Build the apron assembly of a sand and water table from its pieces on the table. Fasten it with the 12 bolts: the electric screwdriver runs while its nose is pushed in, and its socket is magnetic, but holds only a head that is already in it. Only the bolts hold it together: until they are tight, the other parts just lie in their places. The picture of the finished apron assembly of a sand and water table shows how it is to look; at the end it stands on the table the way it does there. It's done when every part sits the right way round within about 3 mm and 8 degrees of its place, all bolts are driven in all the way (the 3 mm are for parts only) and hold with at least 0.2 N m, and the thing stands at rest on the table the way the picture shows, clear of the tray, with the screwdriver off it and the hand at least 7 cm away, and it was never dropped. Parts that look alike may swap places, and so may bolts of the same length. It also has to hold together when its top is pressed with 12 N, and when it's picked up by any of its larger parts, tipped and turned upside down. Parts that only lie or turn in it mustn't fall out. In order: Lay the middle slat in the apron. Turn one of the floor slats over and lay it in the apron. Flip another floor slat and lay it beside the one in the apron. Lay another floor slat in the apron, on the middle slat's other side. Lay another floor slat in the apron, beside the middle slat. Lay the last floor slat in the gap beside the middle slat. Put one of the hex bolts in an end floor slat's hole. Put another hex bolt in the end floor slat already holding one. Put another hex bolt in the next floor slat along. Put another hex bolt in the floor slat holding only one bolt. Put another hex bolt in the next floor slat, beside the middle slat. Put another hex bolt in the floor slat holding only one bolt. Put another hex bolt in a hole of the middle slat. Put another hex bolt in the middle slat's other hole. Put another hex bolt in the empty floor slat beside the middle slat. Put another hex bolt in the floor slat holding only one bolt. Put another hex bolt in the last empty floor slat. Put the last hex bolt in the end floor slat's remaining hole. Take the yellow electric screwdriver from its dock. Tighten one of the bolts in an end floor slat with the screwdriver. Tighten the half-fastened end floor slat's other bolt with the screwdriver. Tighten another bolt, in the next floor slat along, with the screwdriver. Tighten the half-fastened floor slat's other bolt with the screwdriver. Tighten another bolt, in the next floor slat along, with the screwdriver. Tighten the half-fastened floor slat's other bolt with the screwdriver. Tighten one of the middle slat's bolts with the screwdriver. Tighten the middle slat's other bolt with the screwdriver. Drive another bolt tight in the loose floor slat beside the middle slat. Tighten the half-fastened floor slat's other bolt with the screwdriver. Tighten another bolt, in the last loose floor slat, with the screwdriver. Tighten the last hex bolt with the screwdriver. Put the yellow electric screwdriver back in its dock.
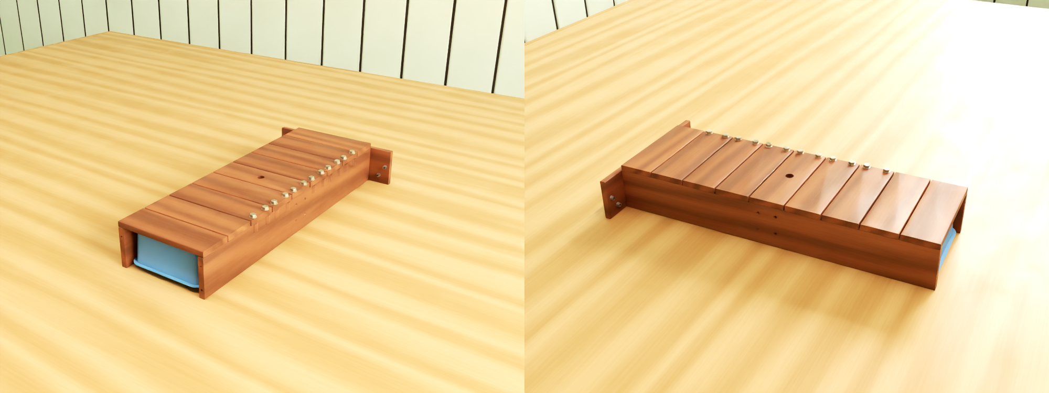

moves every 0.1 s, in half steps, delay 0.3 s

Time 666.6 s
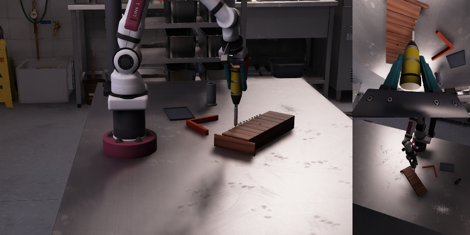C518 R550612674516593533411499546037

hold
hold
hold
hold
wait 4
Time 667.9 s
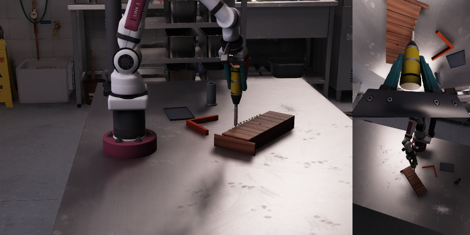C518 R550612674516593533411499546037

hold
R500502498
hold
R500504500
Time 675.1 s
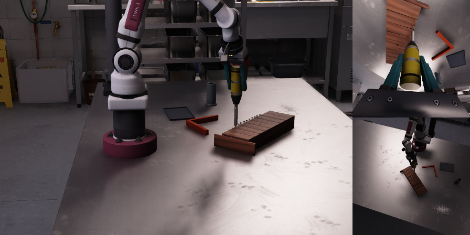C518 R550613674516593533411499546037

hold
hold
hold
hold
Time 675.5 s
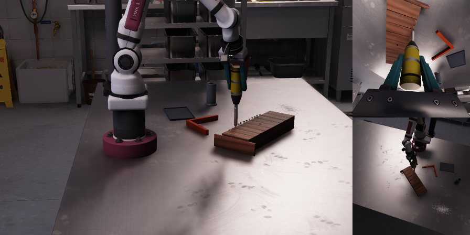C518 R550613674516593533411499546037

hold
hold
hold
hold
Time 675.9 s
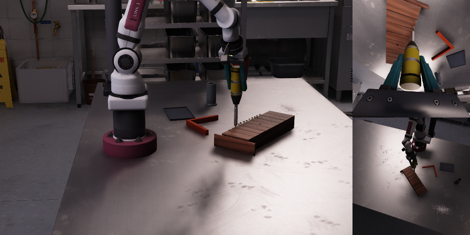C518 R550613674516593533411499546037

hold
hold
hold
hold
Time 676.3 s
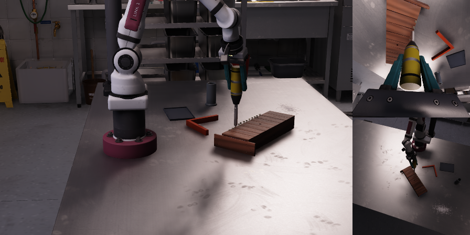C518 R550613674516593533411499546037

hold
hold
hold
hold
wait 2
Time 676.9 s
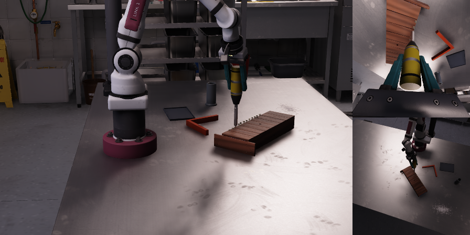C518 R550613674516593533411499546037

hold
hold
hold
hold
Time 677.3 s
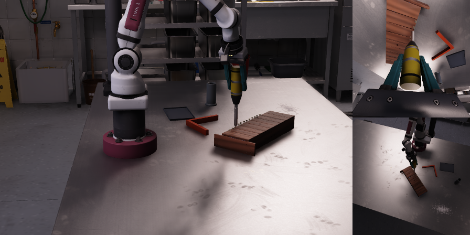C518 R550613674516593533411499546037

hold
hold
hold
hold
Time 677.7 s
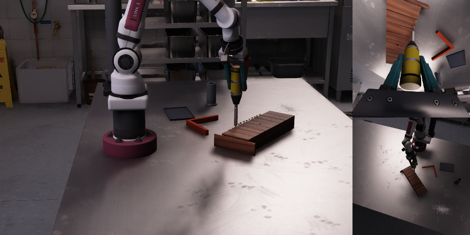C518 R550613674516593533411499546037

hold
hold
hold
hold
hold
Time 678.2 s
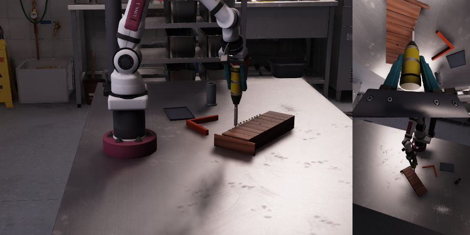C518 R550613674516593533411499546037

hold
hold
hold
hold
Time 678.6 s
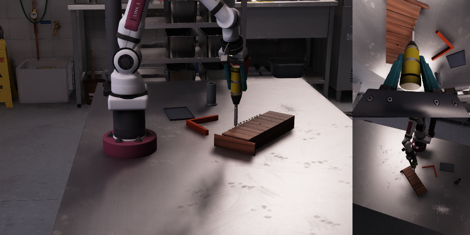C518 R550613674516593533411499546037

hold
hold
hold
hold
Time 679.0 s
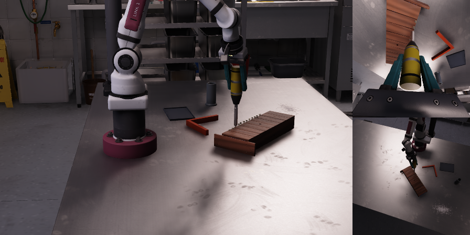C518 R550613674516593533411499546037

hold
hold
hold
hold
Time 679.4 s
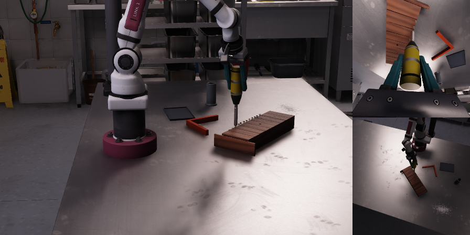C518 R550613674516593533411499546037

hold
hold
hold
hold
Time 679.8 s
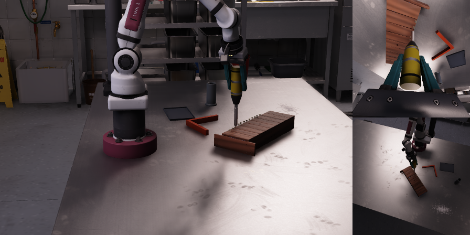C518 R550613674516593533411499546037

hold
hold
hold
hold
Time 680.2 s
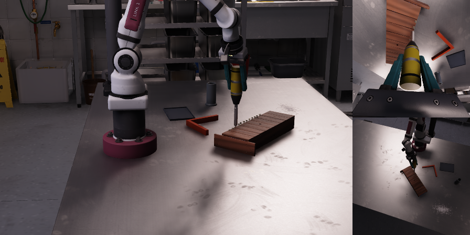C518 R550613674516593533411499546037

hold
hold
hold
hold
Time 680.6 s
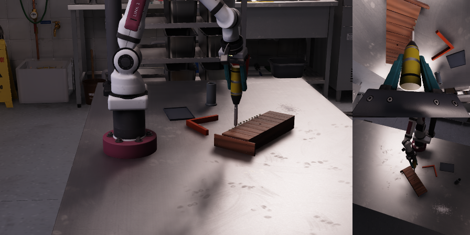C518 R550613674516593533411499546037

hold
hold
hold
hold
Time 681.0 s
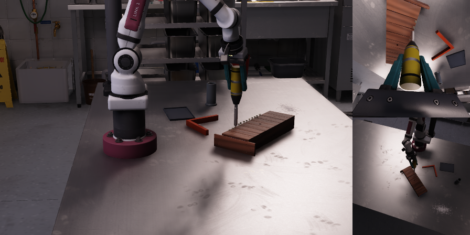C518 R550613674516593533411499546037

hold
hold
hold
hold
hold
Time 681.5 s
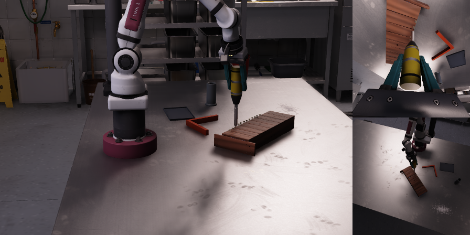C518 R550613674516593533411499546037

hold
hold
hold
hold
hold
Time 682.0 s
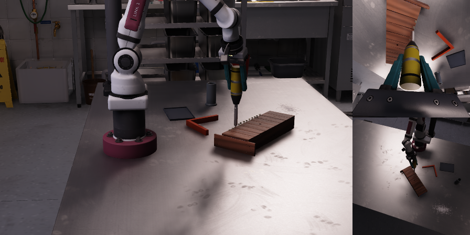C518 R550613674516593533411499546037

hold
hold
hold
hold
hold
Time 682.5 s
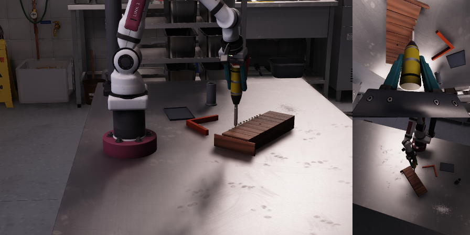C518 R550613674516593533411499546037

hold
hold
hold
hold
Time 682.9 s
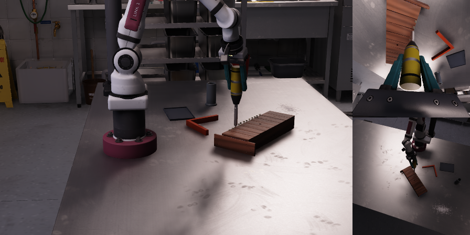C518 R550613674516593533411499546037

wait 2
R500498500
R500496500
R500496502
R501496504498500500500
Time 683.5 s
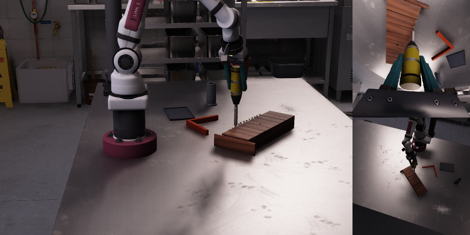C518 R550613674516593533411499546037

R501496504496500501500
hold
hold
hold
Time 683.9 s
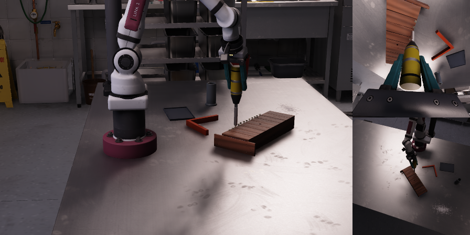C518 R550612674515593532411499546037

hold
hold
hold
hold
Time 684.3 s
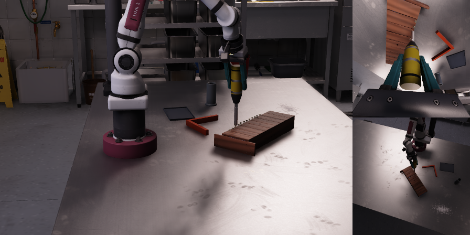C518 R550612674515594531411499546037

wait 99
R500500502
hold
R500502500
R500500500
R500500500
hold
hold
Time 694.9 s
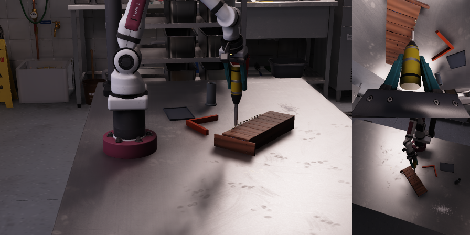C518 R550612674515594531411499546037

R502500498
hold
R500502500
hold
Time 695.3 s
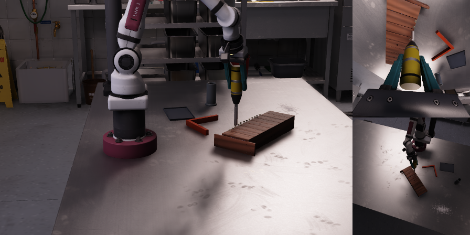C518 R550612674515594531411499546037

R500504500
hold
hold
hold
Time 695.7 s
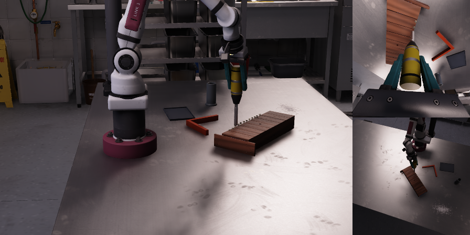C518 R550612674515594531411499546037

hold
hold
hold
hold
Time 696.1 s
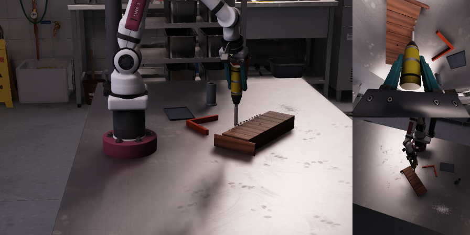C518 R550613674515594531411499546037

hold
hold
hold
hold
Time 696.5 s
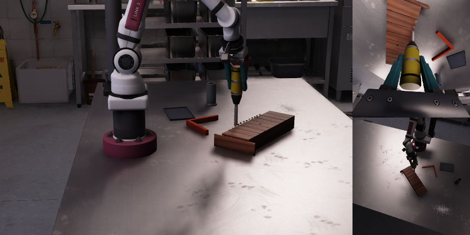C518 R550613674515594531411499546037

hold
hold
hold
hold
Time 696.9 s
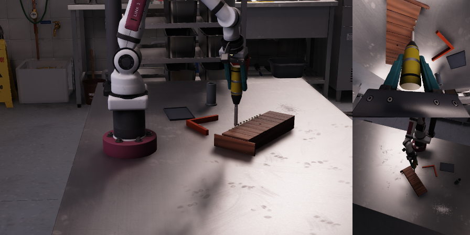C518 R550613674515594531411499546037

hold
hold
hold
hold
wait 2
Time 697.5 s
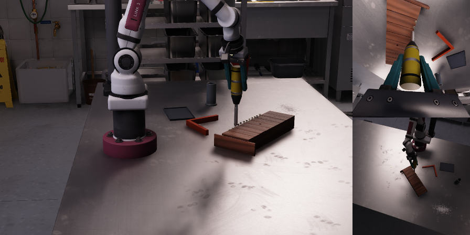C518 R550613674515594531411499546037

hold
hold
hold
hold
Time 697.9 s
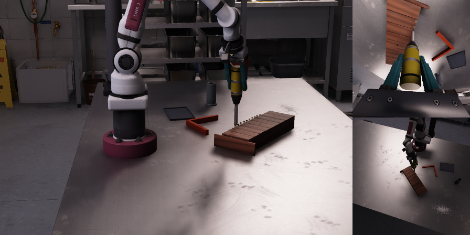C518 R550613674515594531411499546037

hold
hold
hold
hold
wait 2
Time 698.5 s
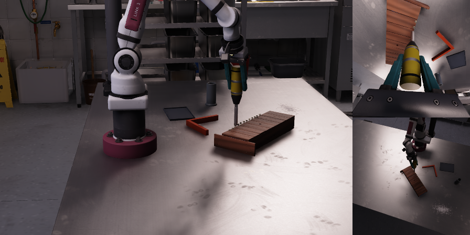C518 R550613674515594531411499546037

hold
hold
hold
hold
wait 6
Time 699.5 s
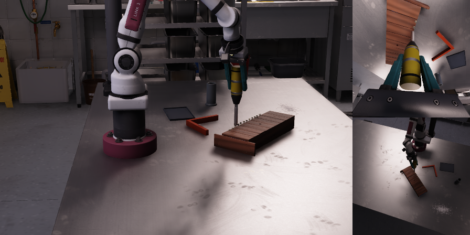C518 R550613674515594531411499546037

hold
hold
hold
hold
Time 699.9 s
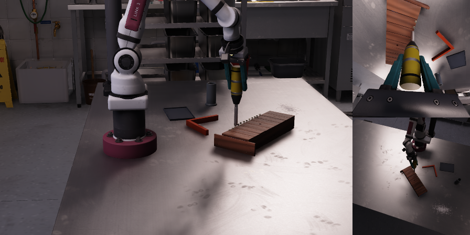C518 R550613674515594531411499546037

hold
hold
hold
hold
hold
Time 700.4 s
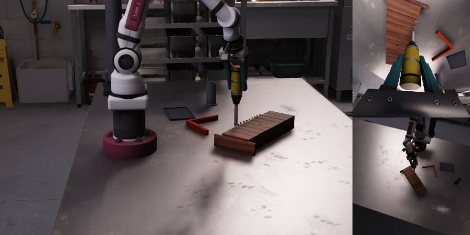C518 R550613674515594531411499546037

hold
hold
hold
hold
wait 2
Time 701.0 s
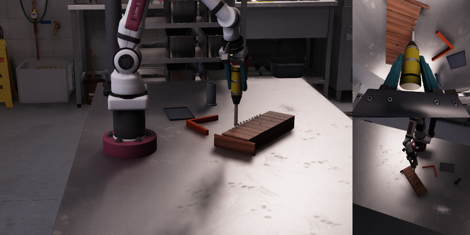C518 R550613674515594531411499546037

hold
hold
hold
hold
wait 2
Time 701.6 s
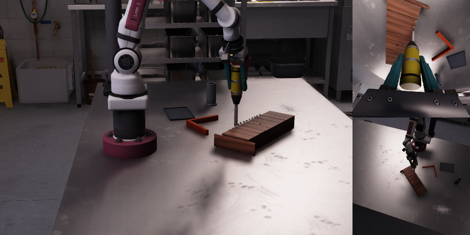C518 R550613674515594531411499546037

hold
hold
hold
hold
hold
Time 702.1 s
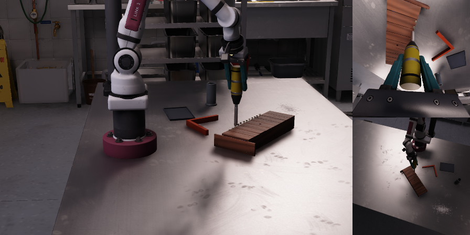C518 R550613674515594531411499546037

hold
hold
hold
hold
hold
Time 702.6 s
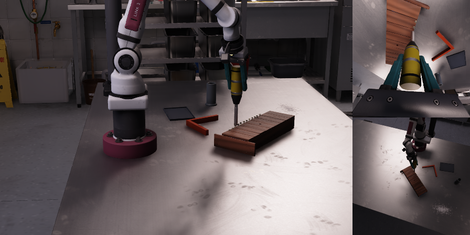C518 R550613674515594531411499546037

hold
hold
hold
hold
hold
